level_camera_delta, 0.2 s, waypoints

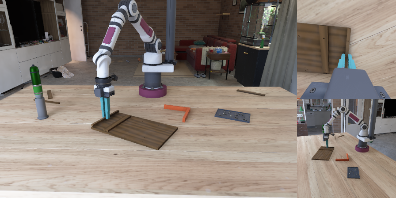R -187 384 848, 0 100 0, -86 0 50, 9. Camera 410, 0 34 94, 100 0 0

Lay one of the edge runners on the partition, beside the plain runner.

R500504499500500500491
